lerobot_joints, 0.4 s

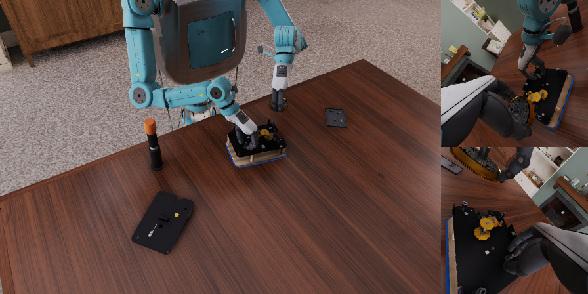R joints 30 18 -38 105 16 -77 24, 496 -89 832, -1 1 -100, 95 33 0, 21, tips 15 29 125, 24 65 126, 7 65 126. L joints 42 19 -40 116 31 -91 11, 469 63 932, 4 7 -100, -76 66 2, 60, tips 15 -7 125, 21 -83 125, 4 -83 125. Torso joints 311. Base. Camera 1170 -635 1698, -58 38 -72, 54 84 0
{"right_j1.pos": 30.1, "right_j2.pos": 17.6, "right_j3.pos": -37.8, "right_j4.pos": 105.2, "right_j5.pos": 15.7, "right_j6.pos": -77.1, "right_j7.pos": 24.0, "right_grip.pos": 22, "right_thumb_x.pos": 15.2, "right_thumb_y.pos": 29.2, "right_thumb_z.pos": 124.7, "right_index_x.pos": 23.7, "right_index_y.pos": 64.7, "right_index_z.pos": 125.5, "right_middle_x.pos": 6.6, "right_middle_y.pos": 65.1, "right_middle_z.pos": 125.8, "left_j1.pos": 42.1, "left_j2.pos": 18.9, "left_j3.pos": -40.1, "left_j4.pos": 116.0, "left_j5.pos": 31.4, "left_j6.pos": -91.5, "left_j7.pos": 11.1, "left_grip.pos": 63, "left_thumb_x.pos": 15.1, "left_thumb_y.pos": -7.4, "left_thumb_z.pos": 124.5, "left_index_x.pos": 21.2, "left_index_y.pos": -82.5, "left_index_z.pos": 125.2, "left_middle_x.pos": 3.6, "left_middle_y.pos": -83.1, "left_middle_z.pos": 125.2, "t1.pos": 310.8, "forward.pos": 0.0, "left.pos": 0.0, "turn_left.pos": 0.0}

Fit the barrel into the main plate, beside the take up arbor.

{"right_j1.pos": 29.8, "right_j2.pos": 17.6, "right_j3.pos": -37.9, "right_j4.pos": 104.9, "right_j5.pos": 15.4, "right_j6.pos": -76.5, "right_j7.pos": 24.0, "right_grip.pos": 22, "right_thumb_x.pos": 15.3, "right_thumb_y.pos": 29.0, "right_thumb_z.pos": 124.7, "right_index_x.pos": 23.7, "right_index_y.pos": 64.4, "right_index_z.pos": 125.5, "right_middle_x.pos": 6.6, "right_middle_y.pos": 65.2, "right_middle_z.pos": 125.8, "left_j1.pos": 42.2, "left_j2.pos": 18.9, "left_j3.pos": -40.1, "left_j4.pos": 116.1, "left_j5.pos": 31.5, "left_j6.pos": -91.6, "left_j7.pos": 11.2, "left_grip.pos": 48, "left_thumb_x.pos": 16.3, "left_thumb_y.pos": -32.7, "left_thumb_z.pos": 121.6, "left_index_x.pos": 20.7, "left_index_y.pos": -67.4, "left_index_z.pos": 124.2, "left_middle_x.pos": 4.0, "left_middle_y.pos": -74.6, "left_middle_z.pos": 124.1, "t1.pos": 310.9, "forward.pos": 0.0, "left.pos": 0.0, "turn_left.pos": 0.0}
